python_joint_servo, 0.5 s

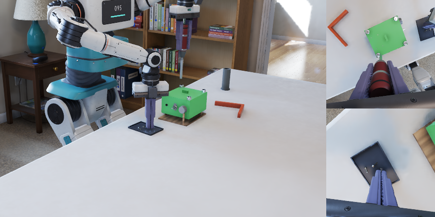R joints 87 42 -109 102 -97 70 -73, 445 -198 22, 1 0 -100, 71 71 0, 2. L joints 117 22 -99 94 -65 90 -127, 434 63 282, 0 0 -100, -30 -96 0, 34. Torso joints 339. Camera 1226 -1449 615, -47 81 -34, 86 51 3
right.servo_j([1.524, 0.739, -1.904, 1.784, -1.694, 1.222, -1.281])
right.gripper.move(0.002)
left.servo_j([2.040, 0.383, -1.731, 1.640, -1.135, 1.565, -2.219])
left.gripper.move(0.034)
torso.move(0.339)

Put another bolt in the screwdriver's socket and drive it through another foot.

right.servo_j([1.576, 0.908, -1.805, 1.915, -1.567, 1.124, -1.191])
right.gripper.move(0.000)
left.servo_j([2.081, 0.191, -1.707, 1.431, -1.070, 1.610, -2.223])
left.gripper.move(0.000)
torso.move(0.337)
